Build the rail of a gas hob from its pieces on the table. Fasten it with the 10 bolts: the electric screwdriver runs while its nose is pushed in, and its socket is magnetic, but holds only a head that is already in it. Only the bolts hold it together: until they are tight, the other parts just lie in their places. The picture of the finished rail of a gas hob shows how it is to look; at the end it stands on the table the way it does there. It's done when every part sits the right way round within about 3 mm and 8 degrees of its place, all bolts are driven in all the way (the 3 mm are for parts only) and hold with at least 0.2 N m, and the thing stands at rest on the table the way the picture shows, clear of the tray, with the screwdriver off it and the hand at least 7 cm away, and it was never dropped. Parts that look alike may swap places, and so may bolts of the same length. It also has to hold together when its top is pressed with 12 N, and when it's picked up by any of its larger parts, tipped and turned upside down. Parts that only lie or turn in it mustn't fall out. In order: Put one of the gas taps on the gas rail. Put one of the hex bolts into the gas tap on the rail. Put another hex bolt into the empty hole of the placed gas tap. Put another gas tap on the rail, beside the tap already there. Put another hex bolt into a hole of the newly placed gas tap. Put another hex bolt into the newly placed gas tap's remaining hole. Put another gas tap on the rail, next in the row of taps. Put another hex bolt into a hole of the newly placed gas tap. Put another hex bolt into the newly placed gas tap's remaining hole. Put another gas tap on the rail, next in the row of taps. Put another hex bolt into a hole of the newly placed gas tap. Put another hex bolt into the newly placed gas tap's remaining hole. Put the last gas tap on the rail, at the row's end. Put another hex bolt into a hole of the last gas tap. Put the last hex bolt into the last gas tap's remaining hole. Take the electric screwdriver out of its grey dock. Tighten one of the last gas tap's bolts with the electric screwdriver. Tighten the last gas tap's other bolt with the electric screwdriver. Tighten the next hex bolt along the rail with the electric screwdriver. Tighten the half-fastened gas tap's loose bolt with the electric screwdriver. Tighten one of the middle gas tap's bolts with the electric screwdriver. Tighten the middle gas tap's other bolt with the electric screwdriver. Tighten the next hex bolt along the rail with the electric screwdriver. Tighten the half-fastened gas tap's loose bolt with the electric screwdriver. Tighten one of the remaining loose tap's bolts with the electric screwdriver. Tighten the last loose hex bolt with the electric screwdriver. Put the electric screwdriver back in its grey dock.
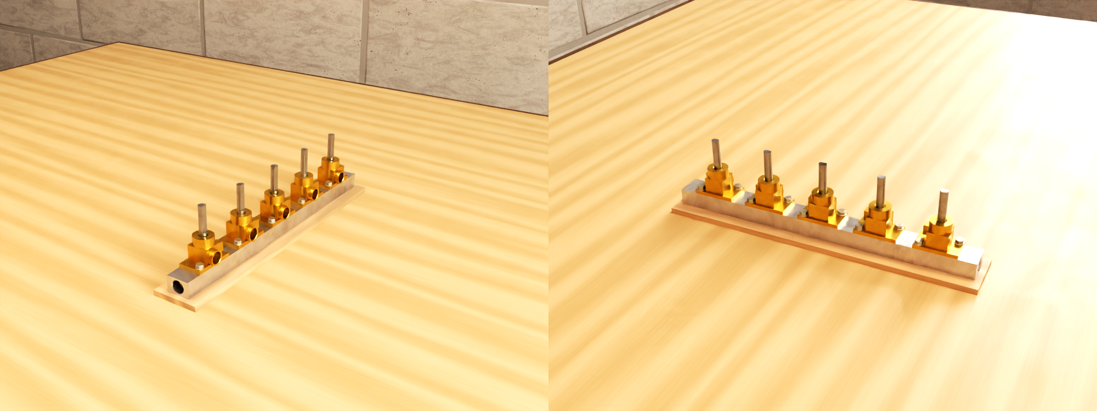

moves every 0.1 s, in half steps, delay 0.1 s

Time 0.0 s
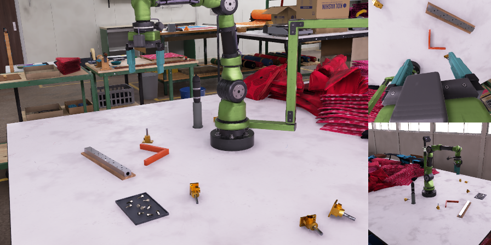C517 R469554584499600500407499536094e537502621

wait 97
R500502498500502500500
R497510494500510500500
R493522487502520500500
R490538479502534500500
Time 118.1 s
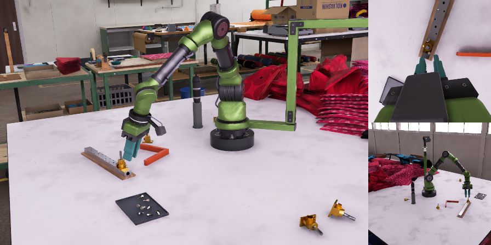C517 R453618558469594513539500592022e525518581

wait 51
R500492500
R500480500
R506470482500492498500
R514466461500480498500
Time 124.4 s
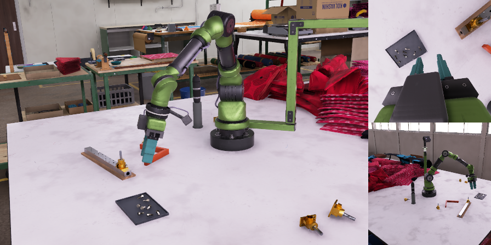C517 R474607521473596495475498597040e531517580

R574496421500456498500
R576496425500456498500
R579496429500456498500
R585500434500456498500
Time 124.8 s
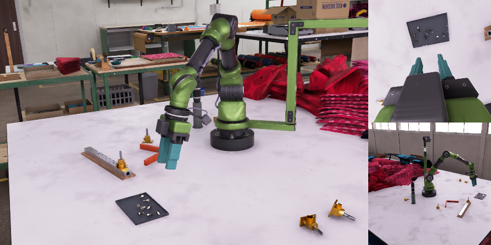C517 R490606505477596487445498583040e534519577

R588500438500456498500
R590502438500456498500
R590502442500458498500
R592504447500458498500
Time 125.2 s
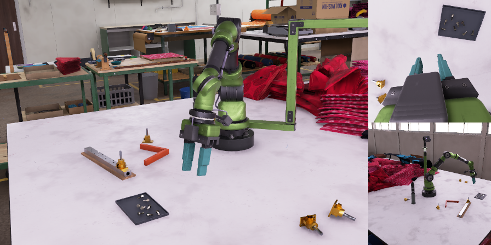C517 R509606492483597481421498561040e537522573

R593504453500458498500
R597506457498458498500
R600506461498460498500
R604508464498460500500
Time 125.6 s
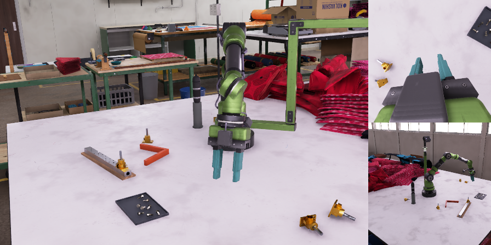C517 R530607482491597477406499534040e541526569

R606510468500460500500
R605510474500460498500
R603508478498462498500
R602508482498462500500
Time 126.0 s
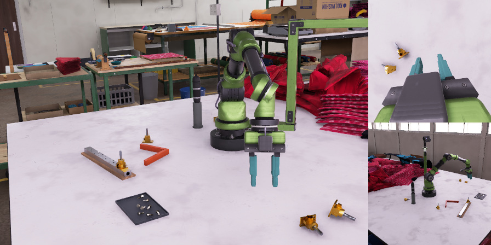C517 R552610476498597475400500506040e546530564

R596506487498466500500
R581506490498470500500
R561504494498478498500
R540504498500486498500
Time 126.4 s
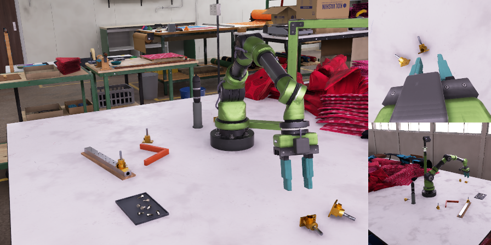C517 R570611474504597475401500484040e551534562

R520500500
R508500501500498500500
hold
hold
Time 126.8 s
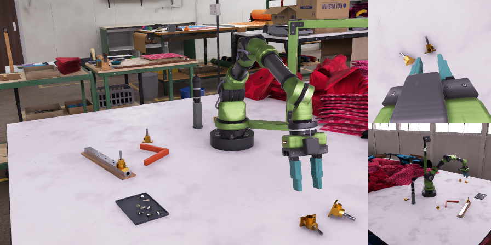C517 R572611474505597475402500481040e552535562

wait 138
R500506498502498500500
R500518498506496503500
R503534494512492503516
R503550490518488504500
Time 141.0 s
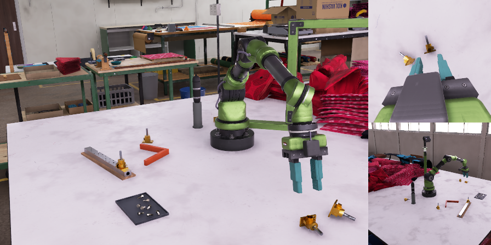C517 R572613474504597478402500479040e553539559

R501558488520488504500
R499556488518490504500
R501546492512492503500
R500534498
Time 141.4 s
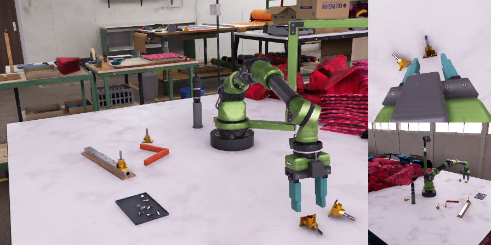C517 R572625471503600491404500471056e555557551

R502520500
hold
hold
hold
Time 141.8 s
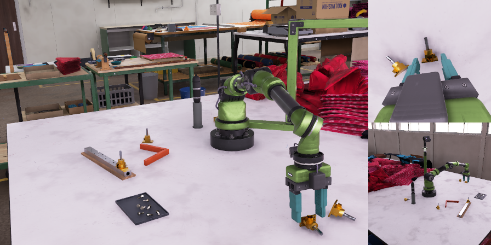C517 R573629471503600492405500470056e555558551

hold
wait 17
R500508500
R500516500
R500522500
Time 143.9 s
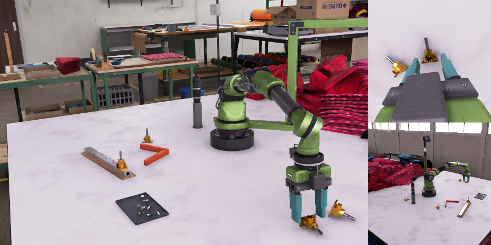C517 R573630471503600492405500470056e555558551

R500522500
R500516500
hold
hold
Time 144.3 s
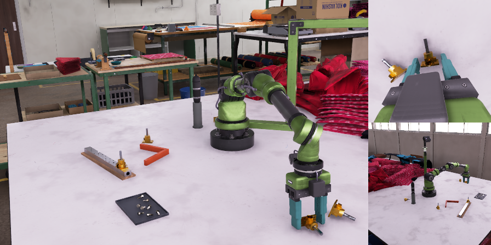C517 R573633471503600492405500470056e555560550

R500500500500500500460
R500500500500500500460
R500500500500500500460
hold
R500500500500500500460
R500500500500500500490
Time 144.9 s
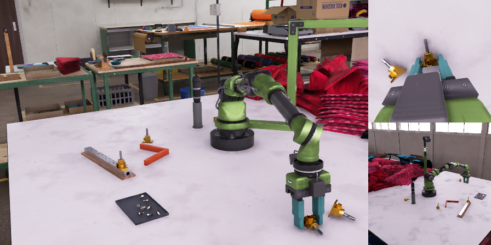C517 R573633471503600492405500470042e555560550

R500500500500500500490
R500500500500500500490
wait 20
R498496500
R498486500
R496474500
R483460504
R463454510502498500500
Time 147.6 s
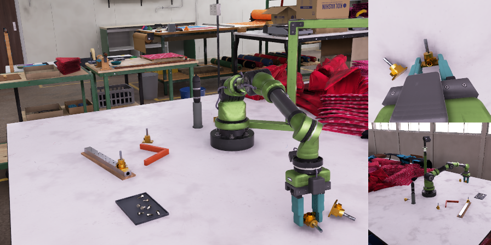C517 R572630471503600492405500470042e554557551

R434464518502496500500
R413480528502492502500
R404490537500492502500
R406492541500492500500
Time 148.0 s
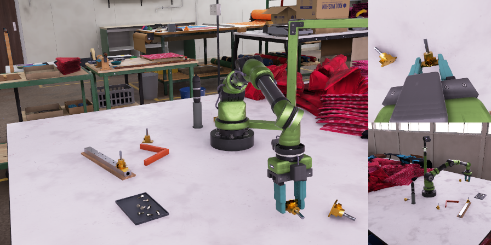C517 R557623476502600493406500466042e545544555

R407494543502492500500
R409494546502492500500
R411496550502492500500
R414496554502490500500
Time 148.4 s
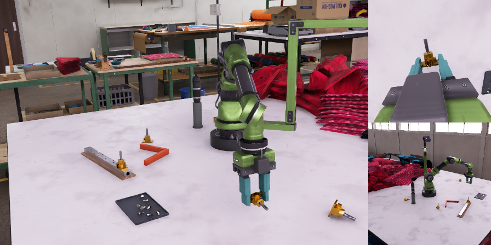C517 R537622486503600493408500461042e534534562

R418496558502490502500
R422496561500492500500
R424498563500492500500
R423498567502490500500
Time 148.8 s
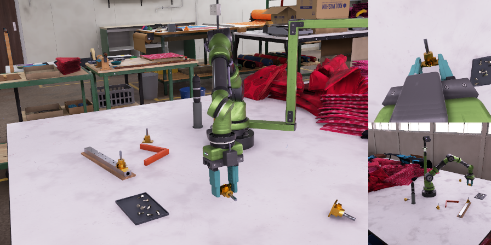C517 R520622498503600494411500455042e525527571

R427500571502490500500
R431502574500490500500
R432506576500490500500
R436508580502490500500
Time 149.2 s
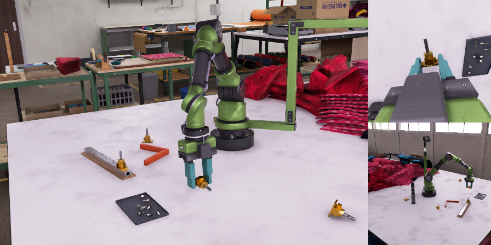C517 R505622513503600494415500448042e519521580

R442510585502490500500
R447512587500490500500
R453514588500490498500
R462514585500492498500
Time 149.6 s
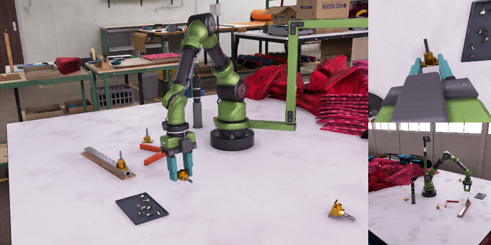C517 R492625532504600495419500441042e514517590

R471514574500492500500
R476514558500492500500
R484514539
R492516521500498500500
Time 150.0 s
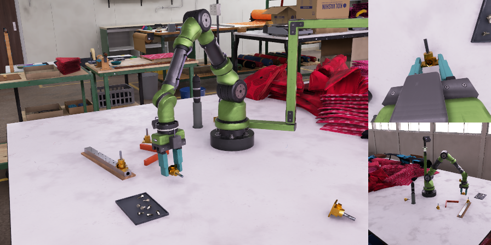C517 R486628546505600495423501437042e511515596

R497520510
R500520504
R500520500
R500516498
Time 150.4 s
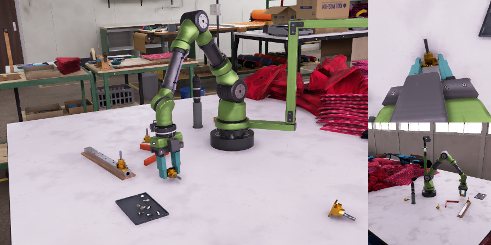C517 R486632548505600495423501436042e509517595

R500508498
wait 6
R500504498500500500514
hold
hold
hold
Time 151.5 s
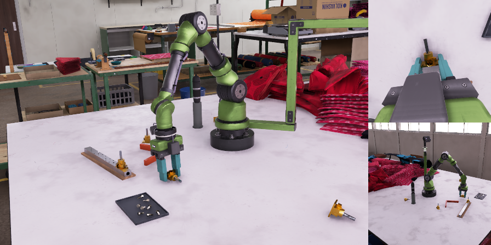C517 R486633548505600495423501436042e509517594

hold
hold
hold
R500494500
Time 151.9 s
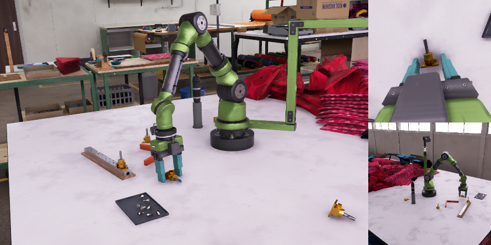C517 R486634548505600495423501436056e509517594

R500486500
R500474500
R500466500
R500470500
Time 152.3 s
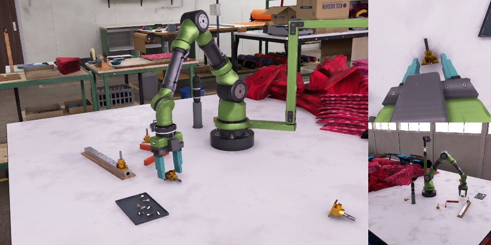C517 R486629548505600495423501436056e511515596

R500480500
R500490500
hold
hold
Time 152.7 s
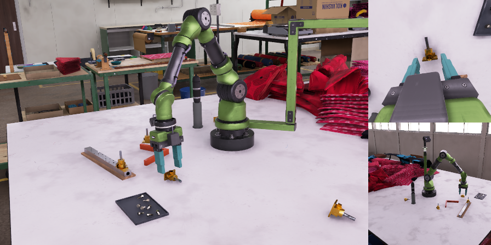C517 R486626548505600495423501436056e512514598

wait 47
R500496498504500502500
R502490498509500507500
R504480496519500512500
R507468495532500519500
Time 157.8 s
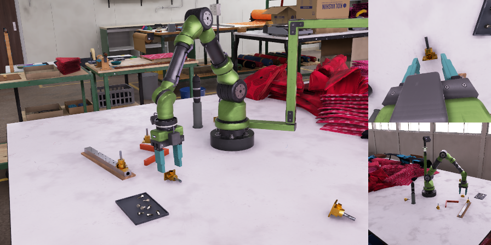C517 R486624548500600502423502436056e515513595

R507462493543500528465
R509462491555498537500
R509468489560498544500
R509484489560498548500
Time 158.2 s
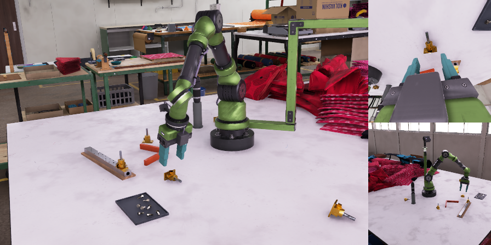C517 R488616546476589538422505437047e524518582

R509506489558498550500
R509526487554498549500
R509536487546496545500
R509538489535496533500
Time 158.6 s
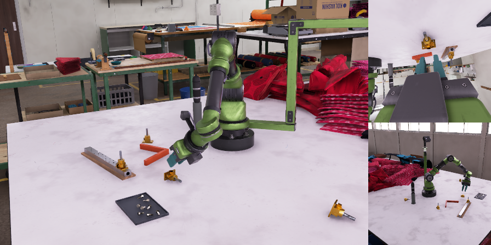C517 R490620543449555566422502438021e534536561

R507536493522498522500
R502530496
R500520500504500502500
hold
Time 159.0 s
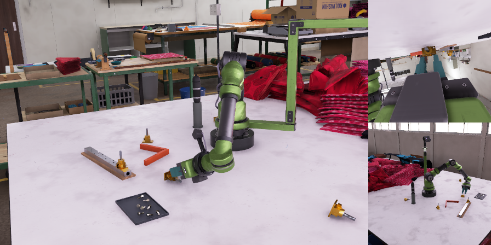C517 R491626542443543570422500437021e538546554

hold
hold
R500502500
hold
hold
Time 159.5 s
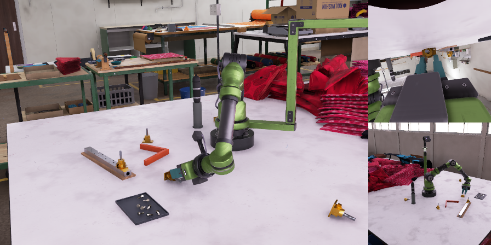C517 R491626542443543570422500437021e538547554

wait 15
R500508500
R500516500
R500522502
R500520502
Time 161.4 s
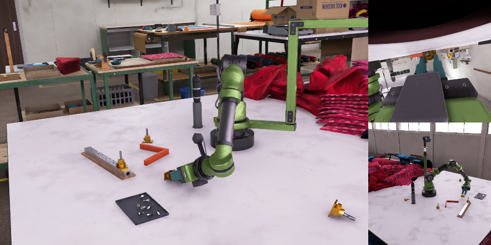C517 R491629542443543570422500437021e537549553

R500512500
hold
hold
R500500500500498500479
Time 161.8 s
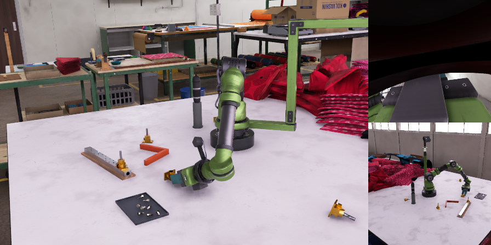C517 R491631542443543570422500437021e537550553

hold
hold
hold
hold
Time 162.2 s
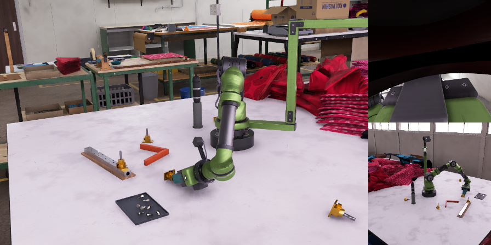C517 R491631542443543570423500437007e537549553

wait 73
R500496500
R500486500e493490505
R500470500
R500448502500502500500
R501428506498504504500
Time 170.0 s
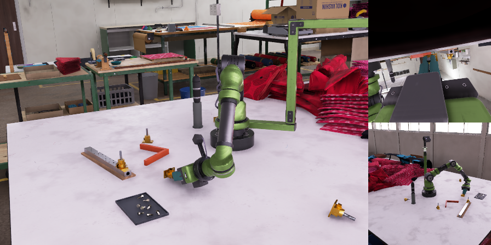C517 R491626542443543570423500437007e537545555

R501412514491510509500
R501408526485520515500
R506412543474532524500
R508422559465542535500
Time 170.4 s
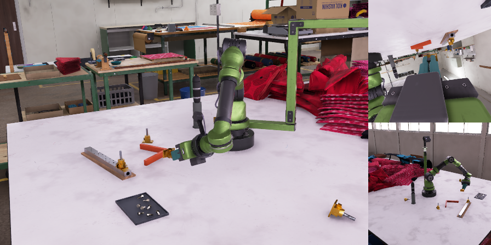C517 R491608546447545572417489446007e538531564

R507440569460550540500
R507456573460556542500
R505464569462560545500
R506470561464562545500
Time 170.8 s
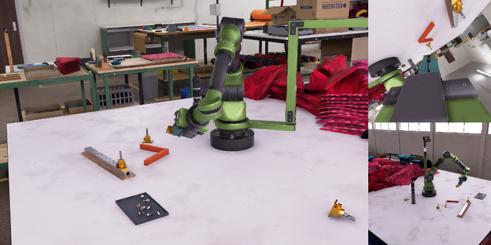C517 R493596561460554574413453487007e538518578

R509474555468562545500
R507476551470562543500
R506476543472564543500
R503480536474566544500
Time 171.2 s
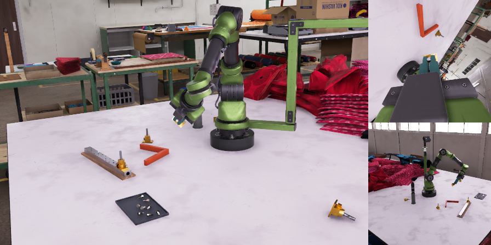C517 R494590572476562574438431538007e538511588

R497482530478566544500
R492484525482568544500
R486488517484568543500
R481490512484568543500
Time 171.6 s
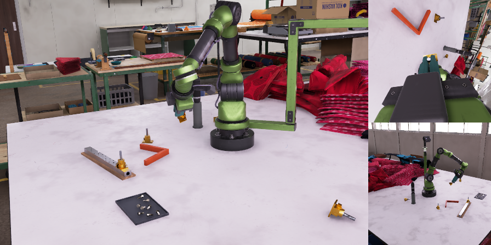C517 R493587579491569572490428568007e537509593

R473492509486570541500
R467496505490570539500
R462500498492572539500
R454502494494572540500
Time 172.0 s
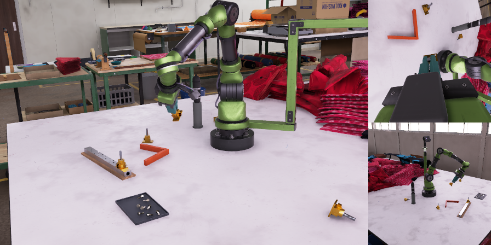C517 R487586580506575566546440565007e533510592

R447502489496572538500
R441504486499574534500
R435506484499574534500
R431508485501574532500
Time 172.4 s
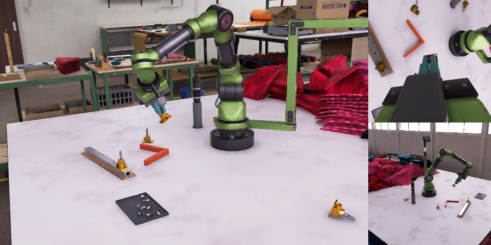C517 R475586578519580557587460528007e525516584

R425510485505576531500
R419512484507576529500
R411514485507576527500
R407522489508576525500
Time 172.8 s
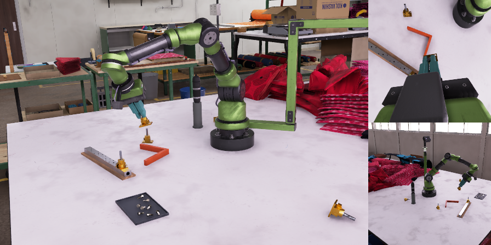C517 R459589574530584546595481474007e510529576

R408536491510574521500
R416552492510566519500
R436574494507552515500
R456584496505536511500
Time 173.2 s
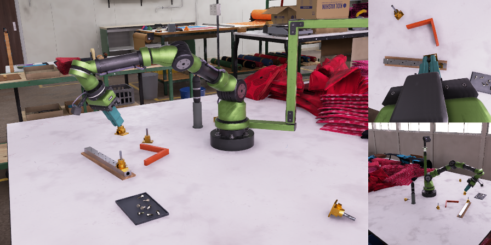C517 R441597573538586534571497429007e492547576

R476582498504518504500
R490568497
R498548498498500502500
R500528498
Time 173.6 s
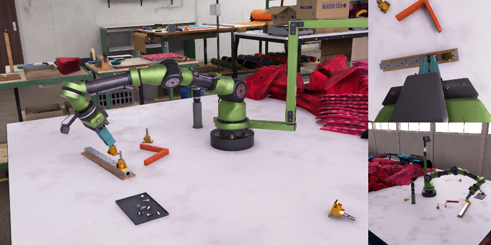C517 R436613572539587531562501421007e488556575

R500512500500500500500
hold
hold
hold
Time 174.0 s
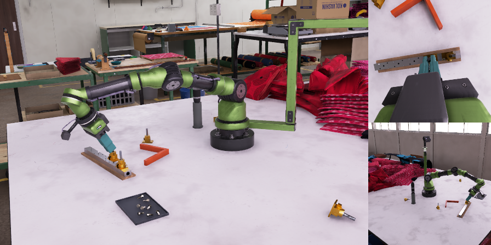C517 R436616572539587531562501421007e488556575

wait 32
R500502500
R498508500502500498500
R498512500
R500512500
R500510500
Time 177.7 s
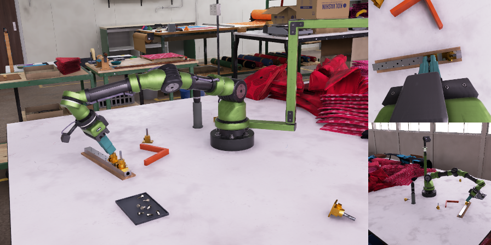C517 R436618572539586532562501421007e487558575

R500508498
R500506498
hold
hold
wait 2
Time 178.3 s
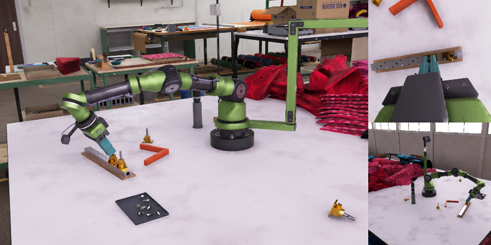C517 R436619572539586532562501421007e487559575

hold
hold
hold
R500504500500500500514
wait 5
R500498500
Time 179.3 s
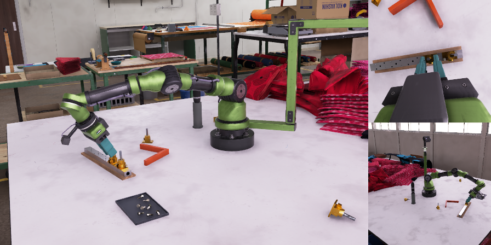C517 R436619572539586532562501421021e487559575

R500486500
R500474500500500500516
R500460500
R500454502
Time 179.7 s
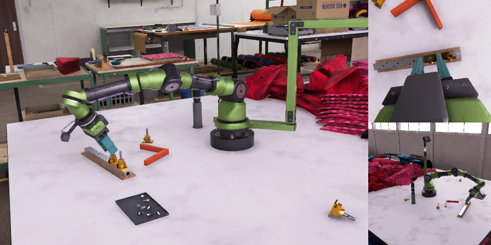C517 R436614572539586532562501421037e487557576

R500460500
R500472500
R500486500
hold
